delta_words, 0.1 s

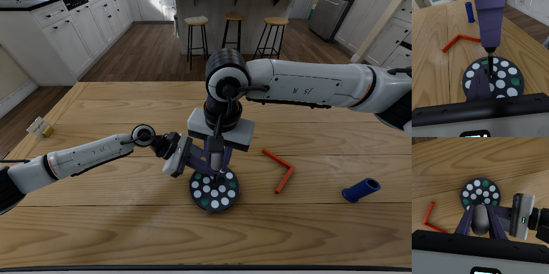R 30 381 223, 0 100 0, -94 0 34, 33. L 29 491 251, 81 57 -15, -18 0 -98, 0. Base. Head 0 50. Camera 547, 0 77 64, 100 0 0

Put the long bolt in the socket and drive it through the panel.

R left 1 away 1 tipaway 0 close 33 L right 0 tipaway 0 open 4 B500500500
